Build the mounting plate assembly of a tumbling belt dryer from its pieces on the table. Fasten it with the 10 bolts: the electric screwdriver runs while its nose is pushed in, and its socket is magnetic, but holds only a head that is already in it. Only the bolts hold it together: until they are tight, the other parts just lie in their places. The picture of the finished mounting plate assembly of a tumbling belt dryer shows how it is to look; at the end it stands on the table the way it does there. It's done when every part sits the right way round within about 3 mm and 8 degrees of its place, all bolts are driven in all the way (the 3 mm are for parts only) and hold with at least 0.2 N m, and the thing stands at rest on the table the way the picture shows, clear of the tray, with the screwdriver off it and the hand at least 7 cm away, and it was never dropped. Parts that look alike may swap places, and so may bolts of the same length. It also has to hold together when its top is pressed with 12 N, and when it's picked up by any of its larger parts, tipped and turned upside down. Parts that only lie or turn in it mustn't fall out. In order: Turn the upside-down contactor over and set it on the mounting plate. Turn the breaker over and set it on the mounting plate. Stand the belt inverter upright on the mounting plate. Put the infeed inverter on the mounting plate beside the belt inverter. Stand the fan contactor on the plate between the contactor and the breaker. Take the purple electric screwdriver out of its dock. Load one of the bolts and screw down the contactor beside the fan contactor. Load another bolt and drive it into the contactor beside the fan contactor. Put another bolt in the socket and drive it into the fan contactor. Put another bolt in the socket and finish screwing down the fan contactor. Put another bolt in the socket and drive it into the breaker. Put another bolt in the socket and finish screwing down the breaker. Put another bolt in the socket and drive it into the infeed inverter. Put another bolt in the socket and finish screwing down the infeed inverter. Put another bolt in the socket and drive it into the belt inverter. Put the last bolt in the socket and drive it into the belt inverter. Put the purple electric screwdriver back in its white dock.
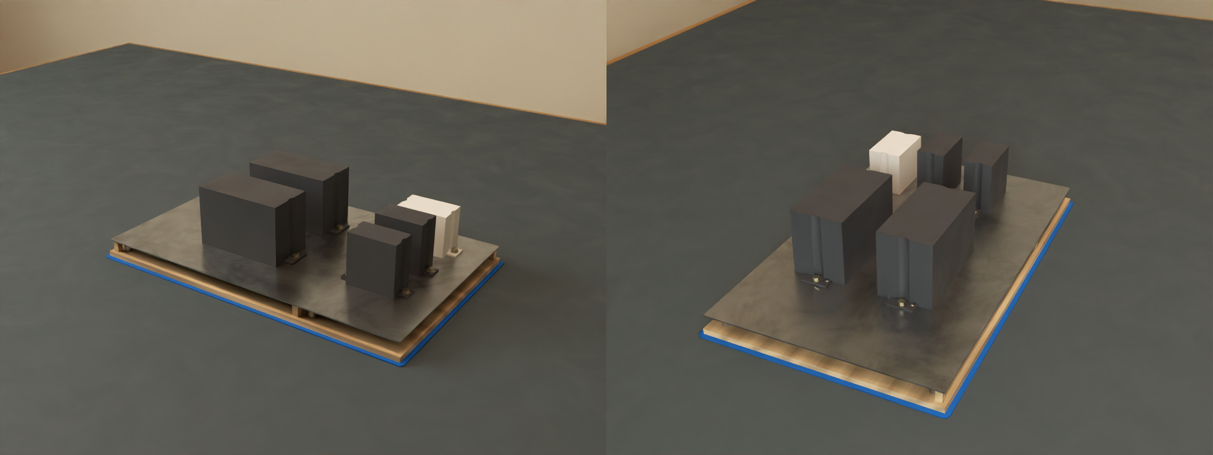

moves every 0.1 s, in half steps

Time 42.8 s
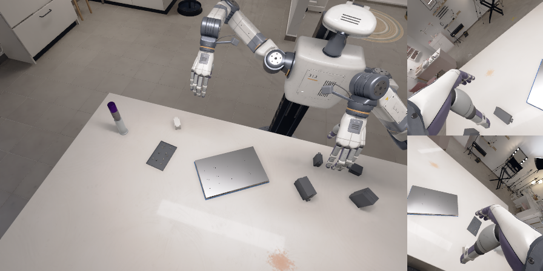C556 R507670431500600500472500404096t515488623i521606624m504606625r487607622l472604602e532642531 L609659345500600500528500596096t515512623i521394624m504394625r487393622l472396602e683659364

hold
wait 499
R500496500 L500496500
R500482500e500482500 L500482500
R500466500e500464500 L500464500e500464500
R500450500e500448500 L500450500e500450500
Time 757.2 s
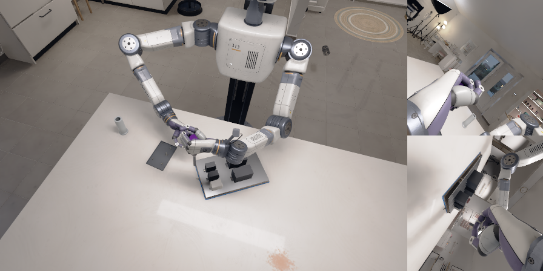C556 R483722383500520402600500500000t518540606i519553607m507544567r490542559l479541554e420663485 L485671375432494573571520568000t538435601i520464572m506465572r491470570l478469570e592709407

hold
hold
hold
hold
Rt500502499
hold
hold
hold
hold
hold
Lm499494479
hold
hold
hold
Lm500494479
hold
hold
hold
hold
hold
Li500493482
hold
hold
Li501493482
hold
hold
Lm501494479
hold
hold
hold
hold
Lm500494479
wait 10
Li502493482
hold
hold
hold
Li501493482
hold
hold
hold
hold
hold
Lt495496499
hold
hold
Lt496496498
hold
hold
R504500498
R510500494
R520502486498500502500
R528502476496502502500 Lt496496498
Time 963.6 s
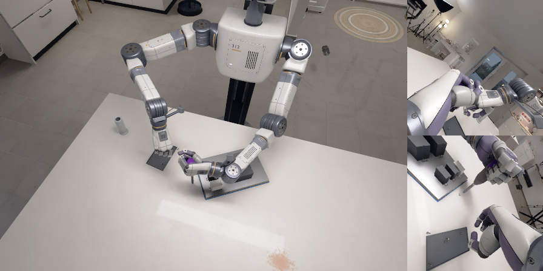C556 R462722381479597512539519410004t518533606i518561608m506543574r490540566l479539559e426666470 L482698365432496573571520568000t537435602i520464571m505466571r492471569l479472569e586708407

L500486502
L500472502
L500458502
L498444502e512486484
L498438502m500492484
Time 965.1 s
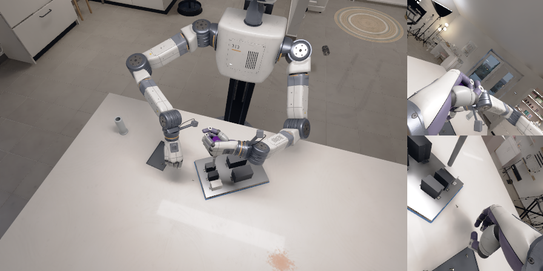C556 R476733370485599506525510404004t518533606i518561608m506543574r490540566l479539559e433674460 L507672375431496572570521568000t537435602i520464571m506466571r491471569l479472568e616711406

R569552453486522494500 L588490529
R567550455488520494500 L580492527
R556548463488518496500 L564494523
R542542471490514498500 L546494517
R524532482494508498500e526520482 L524494510
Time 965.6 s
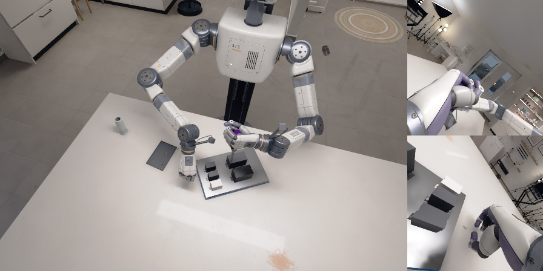C556 R492746359489599498508499400004t518533606i518561608m506543574r490540566l479539559e444685450 L526671381431495572570521568000t537435602i520464571m506466571r491471569l479472568e633713412

R512522490496504498500
R504514496
hold
hold
hold
hold
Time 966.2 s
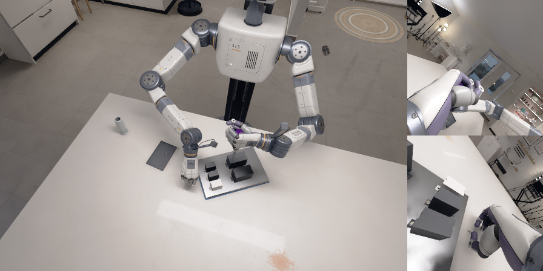C556 R493749358490599497506498400004t518533606i518561608m506543574r490540566l479539559e446687449 L527670381431495573570521568000t537435602i520464571m506466571r491471569l479472568e633713412

hold
hold
hold
hold
hold
Lt497495498
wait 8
Rt500498500i500501500 Lt497495497
R500508500
R500516500
R502522500 Lt497495497m499492484
R502522500500498500500
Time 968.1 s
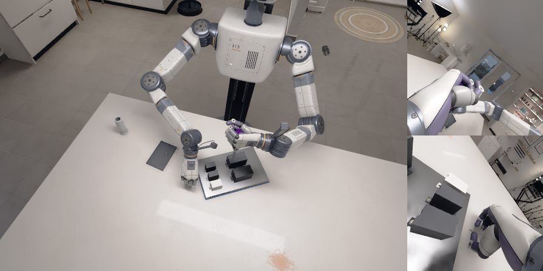C556 R493752358490599497507498400006t518532606i518562608m506543574r490540566l479539559e447688449 L527670381431495573570521568000t537435602i520464571m505466571r491471569l479472568e633713412

R502522500
R500518500
R502514500
R502510502
hold
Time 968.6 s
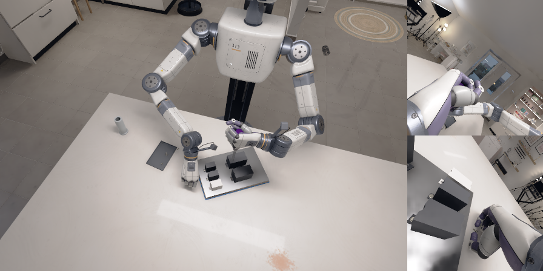C556 R493756358490599496507497400006t518532606i518562607m506543574r490540566l479539559e448690449 L527670382431495573570521568000t537435602i520464571m505466571r491471569l479472568e633713412

hold
R500508502 Lt497495497
Rt500500501
Lm500492484
Ri499501501
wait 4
Rt500500501i499501502
R500510502 Ll498488476
hold
Ri499502502 L500500498i501492485
Rt500501500i500499500
Rt501504499i501497499m500500498r500500498l500500499
Rt501506498i501494498m500500497r500500497l501500497
Rt501506498m500500497r500500497 Ll499487476
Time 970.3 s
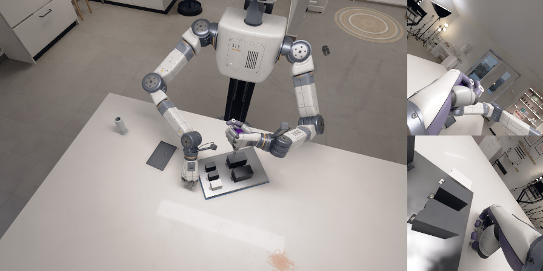C556 R493756358490599497507497400002t517534605i519559606m506543572r490540564l479539558e448690449 L527670381431495573570521568000t537435601i520464571m505466571r491471569l478473568e633713412

Rm500500497r500500497l501501497
R500508500t500504499i500498499m500500497r500500497
Ri500498500m500500497r500500497l500500498
Rt500502500i500498500m500500497r500500497l500500498
Rt500502500i500497500m500500497l500500498
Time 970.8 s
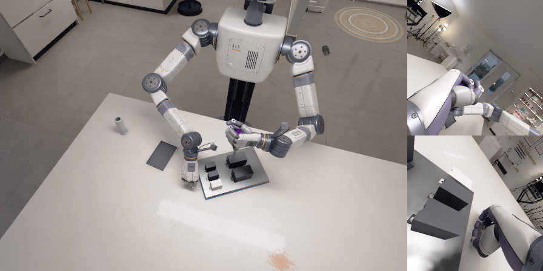C556 R493756357490599496507497400000t518540604i519555605m507543568r490540560l479540554e448690449 L527670381431495573570521568000t537435601i520464571m505466571r491471569l479472568e633713412

Rm500500497r500501497l500501498
Rt500502500i500497500m500500497l500501498 Lt497495498
Rm500501498
Rt500502500i500496500r500501499l500501499
Rm500501499
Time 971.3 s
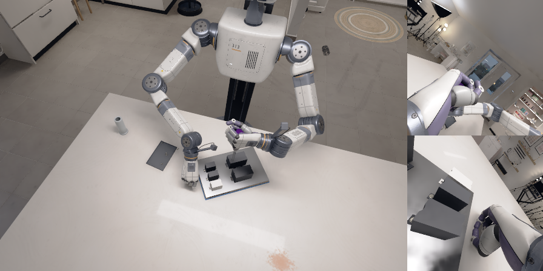C556 R493756357490599496507497400000t518541604i519555606m507544564r490541557l479541552e448690449 L527670381431495573570521568000t537435602i520464571m505466571r491471569l479472568e633713412

Rt500503499m500501499r499501499 Li502493484
R500508502i501496499r499501499
R500506502r500502499
Rt500502499r500501500
R500504504i500497499m500500501
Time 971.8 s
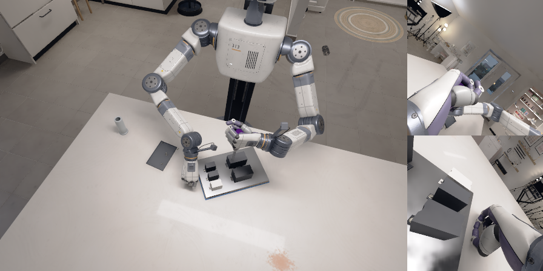C556 R493756357490599496507497400000t518541605i519554606m507545563r490543556l478542551e448690449 L527670381431495573570521568000t537435602i520464571m505466571r491471569l479472568e633713412

R500500504m500500502r500500501l500499501
R500498504t500502500r500500501
R500496502r500500501
R500494502i501496498
Rt501503498
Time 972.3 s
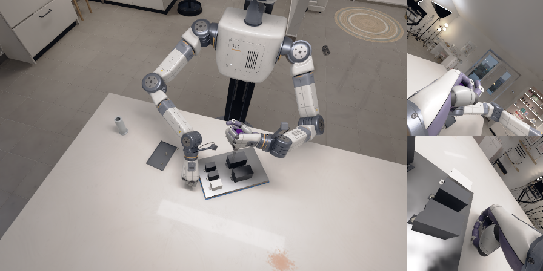C556 R494755358490599497507498400000t518541605i519554607m507545564r490543557l478541552e448690449 L527671381431495573570521568000t537435602i520464571m505466571r491471569l479472568e633713412

Rt501504498i501495498l501501500
Rm500500499r500500499l501501499
Rl500501499 Lt497495497
Ri501495497
Rm500500499
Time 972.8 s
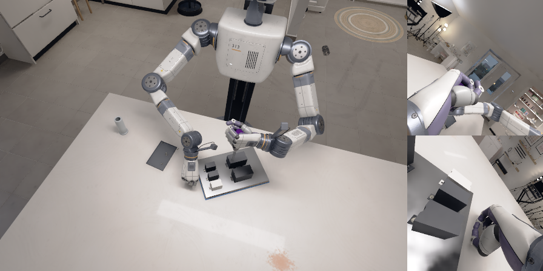C556 R493755358490599497507498400000t518541605i519553607m507545564r490543557l478542551e448690449 L527671381431495573570521568000t537435602i520464571m505466571r491471569l479472568e633713412

R500496500i500496497 Lr499487479
R500490500t500503499i500497498
R500482500t500502499 Lt497495497
R500480500m500500501 Li501492484
R500482500i501498498l501499501
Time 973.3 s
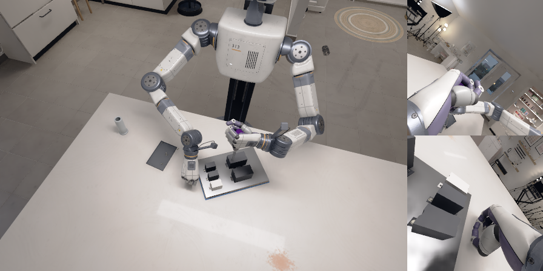C556 R494752358490599497507498400000t518541605i519553607m507545563r490543556l478542551e447688449 L527671381431495573570521568000t537435602i520464571m505466571r492471569l479472568e633713412

R500490500m500500502r500500501
Rt500501499 Lr498487479
Ri500498499m500499502r500500502l500500501
hold
Rt500501500r500499501l500500501
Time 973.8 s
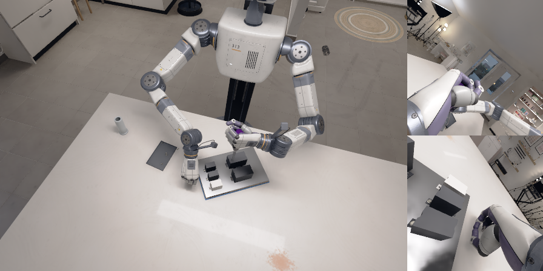C556 R493751358490599497507498400000t518540605i519554607m507544566r490542558l478541553e447688449 L527671381431495573570521568000t537435601i520464571m505466571r491471569l479472568e633713412

Rm500500501
hold
hold
Rr500500501
R500498502
Rl501499501
hold
R500500500
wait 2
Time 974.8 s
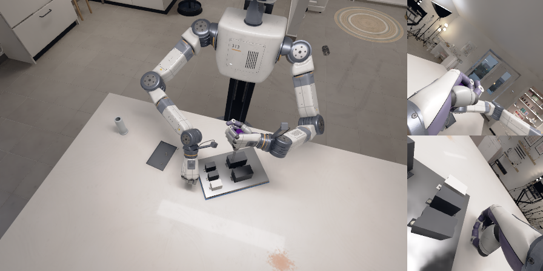C556 R493751358490599497507498400000t518540605i519554607m507544567r490542560l479540554e447688449 L527671381431495573570521568000t537435601i520464571m505466571r491471569l479472568e633713412

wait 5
R500496500e498492496 L498498500t497496498
R500492502498498502500 L494498500
R500486504496496506500 L488498498500502500500
R500484508494494508500 L482498498500504500500
R498480512492490510500 L476500498498506498500e480492488
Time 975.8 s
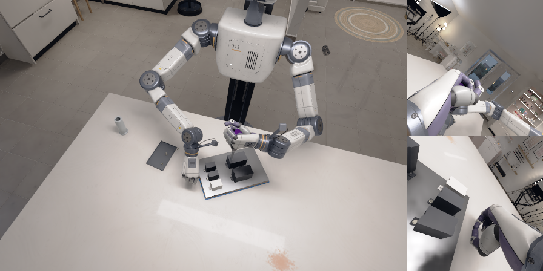C556 R494748358487599494510495401000t518540605i519554607m507544567r490542560l479540554e446686449 L525670381432495573571521567000t537435602i520464571m505466571r491471569l479472568e631713411

R498480516490486514500 L474500498498506498500
R498478518486482518500 L472498498
R498480520484480520500 L472498500498504500500
R496482522484480520500 L474498500498504498500
R496484524484480522500 L476500500500504498500
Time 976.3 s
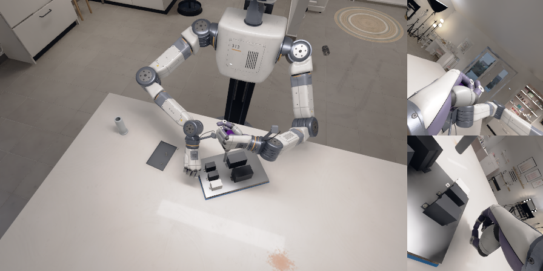C556 R492743362474594479526486404000t518540605i519554607m507544567r490542560l479540554e441684454 L518670380436495576574521564000t537435602i520464571m505466571r491471569l479472568e624712408

R498484524484480522500 L476500498500504498500
R498484524484478522500 L476500498498504500500
R498484522484478522500 L476498498498506500500
R496484522482478522500 L474500498
R496484524482478522500 L474500498498504498500
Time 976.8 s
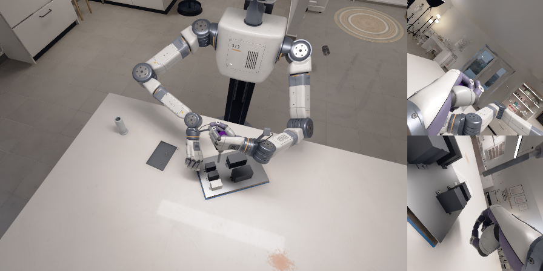C556 R491738367462584460547480414000t518540605i519554607m507544567r490542560l479540554e436684460 L512671380439495579577521561000t537435602i520464571m505466571r491471569l479472568e617711406

R496484524484480520500 L474500498498504498500
R494484522484480522500e482490526 L476498496500506498500
R494486522482478522500 L476498496500506500500
R494486522482478522500 L476498498498504500500
R494488522484478522500 L474498500498504500500
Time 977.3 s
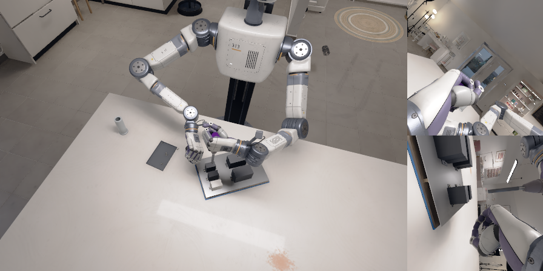C556 R489734372457568441566478428000t518540605i519554607m507544567r490542560l479540554e431683468 L506671379442495582579521557000t537435602i520464571m505466571r491471569l479472568e610709404

R496486522484478522500 L474498500498504498500e478488488
R496486522482478522500 L476498498498504498500
R494484522482480522500 L476498498498504498500
R494484522484480522500 L476498498500506500500
R494486522484478520500 L474498498
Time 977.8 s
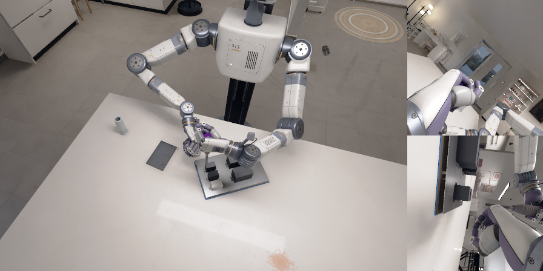C556 R488729377458550424581483444000t518540605i519554607m507544567r490542560l479540554e427682476 L499671379446495584582521554000t537435602i520464571m505466571r491471569l479472568e603706402

R492486522482478522500e484490536 L474498498498504500500m500492484
R492486522482478522500 L474498498498504498500
R494484520484478522500 L476498498498504498500
R494486520484480520500 L476500498500506498500
R492486518484482518500 L476502498
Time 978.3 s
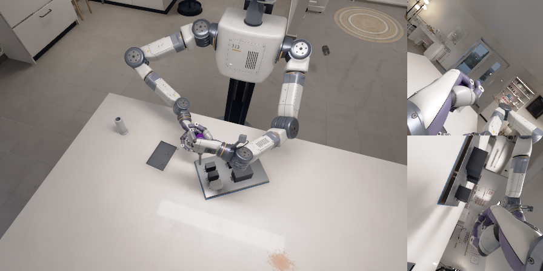C556 R487725382467530411593493463000t518541605i519554607m507544567r490542560l479540554e423680485 L493671378450495586584521550000t537435602i520464571m506466571r491471569l479472568e596703401

R494488514486484516500 L474500500498504500500
R494490512490486514500 L478498500498504500500i502493485r498487480l498488476
R496492508492490510500 L482496500
R498496506496494506500 L490498498498502498500
R500498504
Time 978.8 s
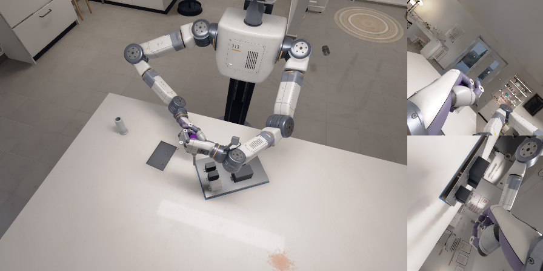C556 R486722384474519405596500473000t518541605i519554607m507544567r490542560l479540554e422680491 L488671378452495588585521548000t537435602i520464571m506466571r491471569l479473568e590700401

L500498500r499487480
R500500500498500500500 L500498500
R500500500
hold
hold
Ll499487476
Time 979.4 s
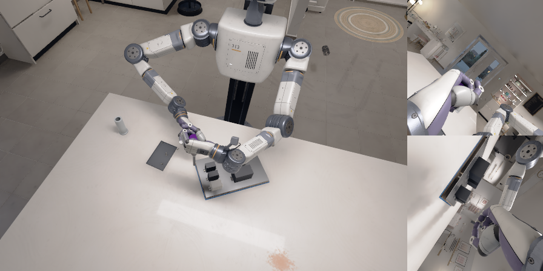C556 R486722384474518405596500474000t518541605i519554607m507544567r490542560l479540554e422680491 L488671378452495588586521547000t537435602i520464571m505466571r491471569l479472568e590700401

hold
hold
hold
Lr498487480
hold
hold
Li501493484
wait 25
Lm499492484
hold
hold
hold
hold
hold
hold
hold
Lm500492484
hold
hold
hold
hold
hold
hold
hold
hold
hold
hold
Li501492485
hold
hold
hold
hold
Ll498488477
R502500498
R508500494502502500500
R518500488
R528502480502504502500
R536502472502506502500
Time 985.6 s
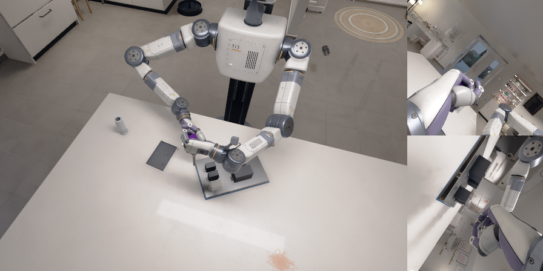C556 R490723381472519406596501471000t518541605i519553607m507544567r490542560l479540554e423681486 L488671378452495588586521547000t537435602i520464571m505466571r491471569l479473568e590700401

R542500467502508502500e521504434
R546502465504508500500
R546502465504508500500
R544502467502506500500 Lt497495498
R540500469502506502500
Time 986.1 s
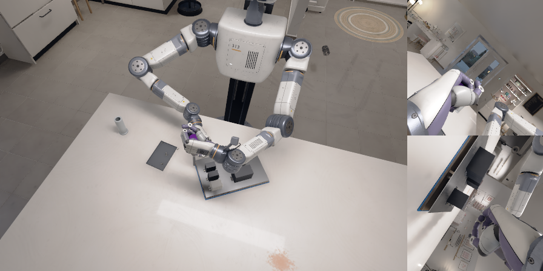C556 R501723372466521408594502466000t518541605i519553607m507544567r490542560l479540554e430683470 L488671378453495588586521547000t537435602i520464571m505466571r491471569l479473568e590700401

R530500474 Ll499487476
R520500482502504500500
R510500490e510496480
R504498496 Lt497495497
Li502493484
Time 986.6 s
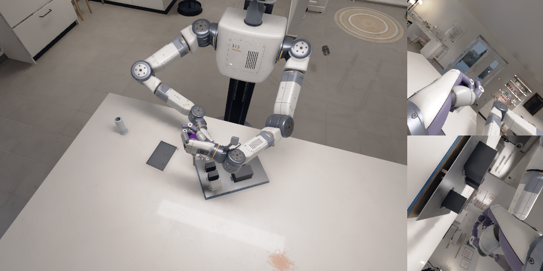C556 R504723369464522410593503463000t518541605i519553607m507544567r490542560l479540554e434683463 L488671378452495588586521547000t537435602i520464571m505466571r491471569l479472568e590700401

hold
hold
hold
hold
hold
Lt497495497
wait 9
Lm500492484
hold
hold
R500500500
R496502496
R492506494
R488512490
R484516488500498500500
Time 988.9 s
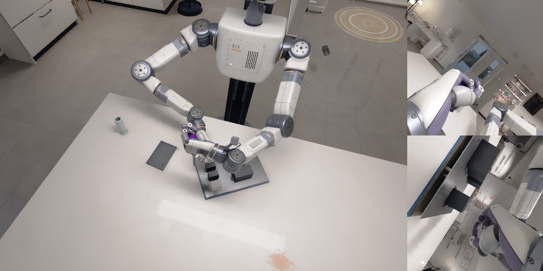C556 R502725367464522410593503463000t518541605i519553607m507544567r490542560l479540554e434684463 L488671378452495588586521547000t537435602i520464571m506466571r491471569l479472568e590700401

R482516486 Li501493485
R480512486
R480508486
R480502486500498500500 Ll499487477
R480498484
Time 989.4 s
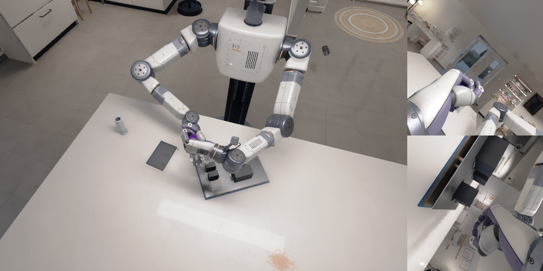C556 R497727363465522409594503465000t518541605i519553607m507544567r490542560l479540554e433684465 L488671378452495588586521547000t537435602i520464571m506466571r491471569l479472568e590700401

R484496486
R490496492
R496494498
hold
R500496500 Ll498488477
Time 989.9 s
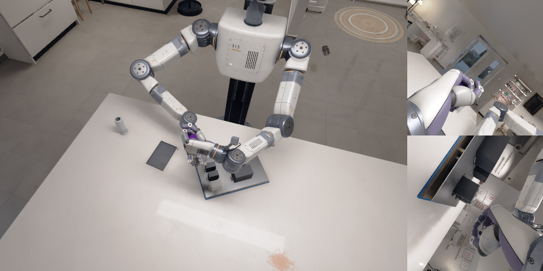C556 R496726362465522409594503465000t518541605i519553607m507544567r490542560l479540554e432683465 L488671378452495588586521547000t537435602i520464571m506466571r491471569l479472568e590700401

R500496500
R500496500
R500496500
Lt498496497
R500498500
R500498500
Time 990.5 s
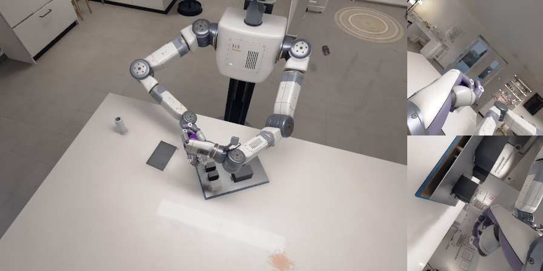C556 R496726362465522409594503465000t518541605i519553607m507544567r490542560l479540554e432683465 L488671378452495588586521547000t537435601i520464571m506466571r491471569l479473568e590700401

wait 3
Lt497496499
Lr499487479
Li501493484
hold
Rt500502500i501497498m500500501
Rt500504499i501495497m500500499r500500499l500501499
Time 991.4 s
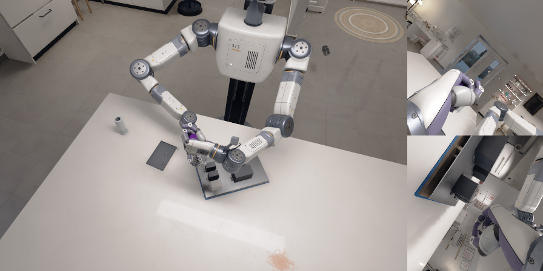C556 R495725362465522409594503465000t518541606i519553607m507544567r490542560l479540554e432683465 L488671378452495588586521547000t537435602i520464571m506466571r492471569l479473568e590700401

R500498500t500504498i501494496m500501498r500501498l500501498
Rt500505498m500500497r500501497
Rm500501498l500501498 Ll499487476
Rm500500498r499501498 Lt497495497
R500500500
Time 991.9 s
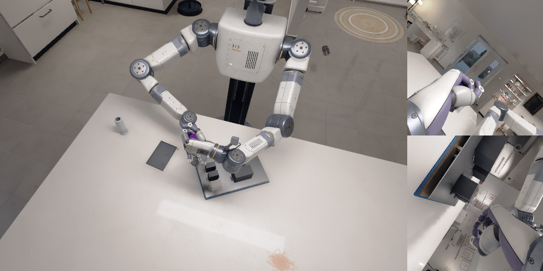C556 R495725361465522409594503465000t518541606i519554607m507545563r490543557l478542551e432683465 L488671378452496588586521547000t537435602i520464571m506466571r492471569l479472568e590700401

R500502500m500500499
R500504502 L500498500500500500500
Lr498487480
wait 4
Lm499492484
L500498502498500500500
Ll499487477
Li502493484
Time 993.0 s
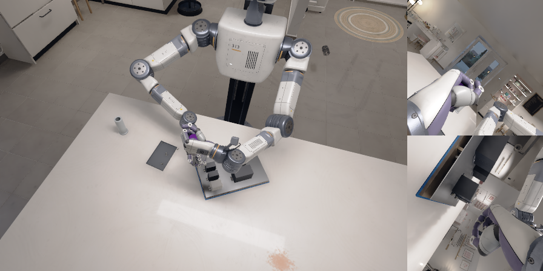C556 R495726362465522409594503465000t518541606i519554607m507545563r490543556l478542551e432683465 L488671378452495588585521547000t537435602i520464571m505466571r491471569l479472568e589700401

hold
Lm500492484
hold
hold
hold
hold
hold
Ll498488477
hold
Lt497495497
hold
hold
hold
hold
Li501493485
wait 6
R500500500t500502499i501496498
Rt500501500i500499500
Rt500498500i500502500
Rt500496500i499504500
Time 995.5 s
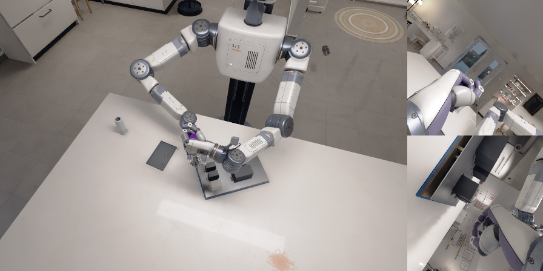C556 R495726362465522409594503465000t518541606i519554608m507545563r490543556l478542551e432683465 L488671378453495588585521547000t537435601i520464571m505466571r491471569l479473568e589700401

Rt500492500i499507500m500499502r500499502l500499501
Ri499506500m500499506r500498503l501498503 Lt497495497
Rr501497504l501498506
Rm500500506r500499506 Ll499487476
Rm499500506
